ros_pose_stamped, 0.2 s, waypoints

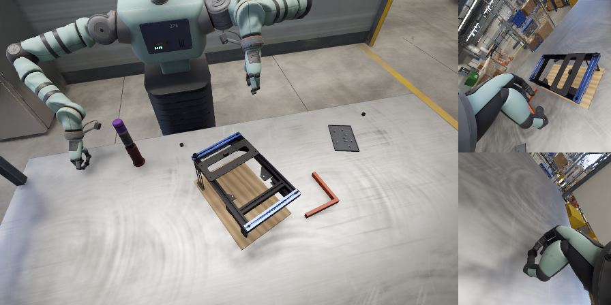R 454 -403 15, 0 0 -100, 97 -26 0, 6, tips 15 25 90, 15 50 91, 6 36 59. L 520 241 303, 0 0 -100, -100 0 0, 16, tips 14 -19 91, 14 -59 92, 6 -37 62. Base. Camera 1114 65 744, -63 10 -77, 20 98 -4
right_pose: {position: {x: 0.4536, y: -0.4033, z: 0.0151}, orientation: {x: 0.793, y: 0.609, z: 0.000, w: 0.002}}
right_gripper: {position: 0.0055}
right_thumb: {thumb_x: 0.0145, thumb_y: 0.0253, thumb_z: 0.0900}
right_index: {index_x: 0.0150, index_y: 0.0504, index_z: 0.0914}
right_middle: {middle_x: 0.0057, middle_y: 0.0365, middle_z: 0.0585}
left_pose: {position: {x: 0.5203, y: 0.2413, z: 0.3026}, orientation: {x: -0.708, y: 0.707, z: -0.001, w: 0.001}}
left_gripper: {position: 0.0160}
left_thumb: {thumb_x: 0.0143, thumb_y: -0.0193, thumb_z: 0.0907}
left_index: {index_x: 0.0142, index_y: -0.0593, index_z: 0.0917}
left_middle: {middle_x: 0.0056, middle_y: -0.0365, middle_z: 0.0620}
base: {forward: 0.0000, left: 0.0000, turn_left: 0.000}

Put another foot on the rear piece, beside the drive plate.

right_pose: {position: {x: 0.4540, y: -0.4023, z: 0.0375}, orientation: {x: 0.793, y: 0.609, z: 0.000, w: 0.001}}
right_gripper: {position: 0.0037}
right_thumb: {thumb_x: 0.0145, thumb_y: 0.0260, thumb_z: 0.0899}
right_index: {index_x: 0.0150, index_y: 0.0485, index_z: 0.0906}
right_middle: {middle_x: 0.0057, middle_y: 0.0365, middle_z: 0.0584}
left_pose: {position: {x: 0.5201, y: 0.2413, z: 0.3026}, orientation: {x: -0.708, y: 0.707, z: -0.002, w: 0.001}}
left_thumb: {thumb_x: 0.0144, thumb_y: -0.0191, thumb_z: 0.0907}
left_index: {index_x: 0.0142, index_y: -0.0594, index_z: 0.0917}
left_middle: {middle_x: 0.0056, middle_y: -0.0365, middle_z: 0.0613}
base: {forward: 0.0000, left: -0.0001, turn_left: 0.000}
